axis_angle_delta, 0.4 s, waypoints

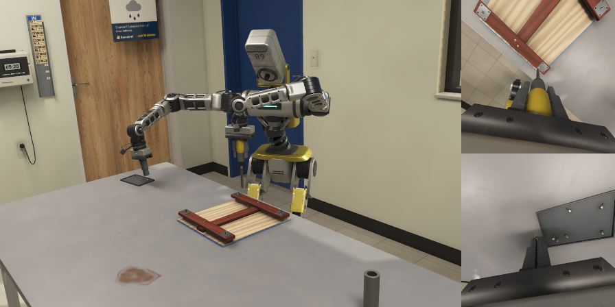R 365 -540 815, 0 17 -99, -39 -91 -16, 2. L 452 -15 968, 1 0 -100, 0 -100 0, 34. Base. Camera 2179 681 1529, -88 -38 -29, -38 92 -5

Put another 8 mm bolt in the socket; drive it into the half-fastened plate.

right position: 1.2 9.3 1.6; rotation: 0.52 -0.23 0.82 22.7; gripper: 0.0
left position: -1.0 0.9 7.6; rotation: 0.83 0.11 -0.55 0.1; gripper: 0.0
base: 0.0 0.0 0.0
